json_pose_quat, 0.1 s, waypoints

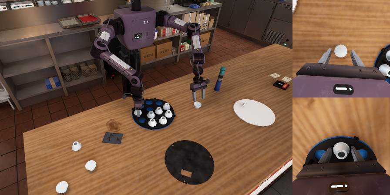R 528 -260 28, -1 0 -100, -94 35 1, 63. L 682 159 85, 34 -4 -94, -10 -99 0, 63. Base. Camera 1357 -681 928, -66 39 -64, 51 86 0
{"right": {"position": [0.528, -0.260, 0.028], "rotation": [0.005, 0.569, -0.822, -0.001], "gripper": 0.063}, "left": {"position": [0.682, 0.159, 0.085], "rotation": [0.011, 0.983, -0.051, 0.173], "gripper": 0.063}, "base": [0.000, 0.000, 0.000]}

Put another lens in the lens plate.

{"right": {"position": [0.528, -0.259, 0.046], "rotation": [0.002, 0.570, -0.822, -0.004]}, "left": {"position": [0.684, 0.159, 0.074], "rotation": [0.010, 0.983, -0.051, 0.174], "gripper": 0.071}}
